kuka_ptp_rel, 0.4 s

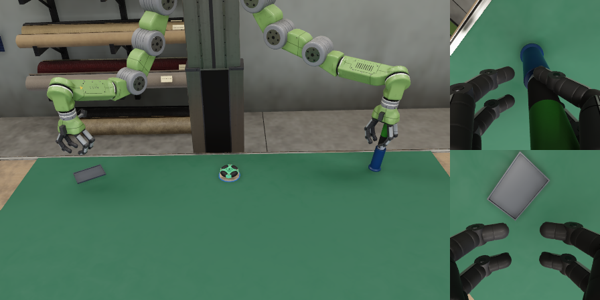R joints 38 28 2 81 123 144 13, 469 -501 141, 0 0 -100, 31 95 0, 30, tips 18 -23 131, 18 23 131, -18 23 131, -18 -23 131. L joints 55 37 27 24 149 112 -46, 420 637 124, 3 -10 -99, 71 70 -4, 20, tips 21 16 144, 18 -20 147, -18 -20 146, -18 19 146. Torso joints 769. Base. Camera 1722 96 963, -83 -3 -55, -1 100 -3

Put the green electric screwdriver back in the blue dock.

R: PTP_REL {A1 0.00, A2 0.13, A3 -0.07, A4 -0.15, A5 0.10, A6 -0.13, A7 0.10}
L: PTP_REL {A1 0.09, A2 -0.32, A3 0.34, A4 0.14, A5 0.16, A6 0.21, A7 -0.41}
L: GRIP(63.2)
L: SET_thumb({thumb_x -2.4, thumb_y 10.4, thumb_z -1.7})
L: SET_index({index_x 0.0, index_y -3.3, index_z 0.0})
L: SET_middle({middle_x 0.0, middle_y -2.5, middle_z 0.0})
L: SET_ring({ring_x 0.0, ring_y 9.1, ring_z -0.9})
